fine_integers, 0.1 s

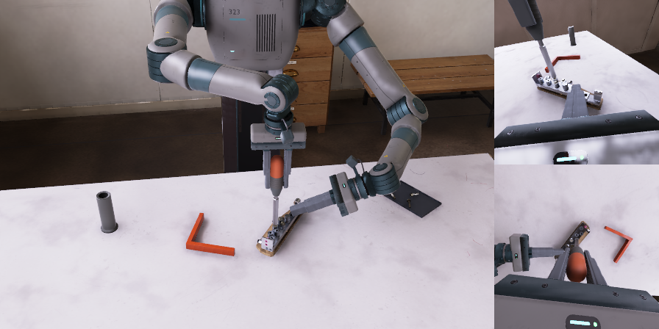R 694 50 188, -3 0 -100, 3 -100 0, 35. L 630 109 42, 3 -92 -39, -100 -3 0, 0. Base. Camera 1829 -33 1032, -82 1 -57, 1 100 -1
69377,4980,18799,31404,416,-549,3463,63030,10887,4160,15221,-14827,10122,0,0,0,0

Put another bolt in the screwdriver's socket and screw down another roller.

67915,4880,23482,32178,448,-582,2526,62897,10944,3627,15329,-14901,10006,0,-7,2,1
